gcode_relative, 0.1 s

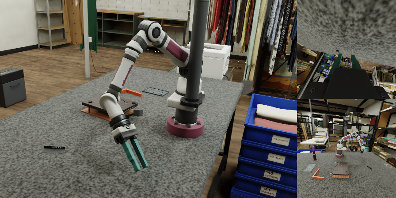R 20 450 69, -65 30 -70, -22 -95 -21, 30. Camera -286 1144 587, 36 -86 -36, -92 -40 4

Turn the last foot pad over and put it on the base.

G91 G1 X-17.0 Y15.8 Z-3.5 A-1.2 B2.8 C-1.6 S30.4
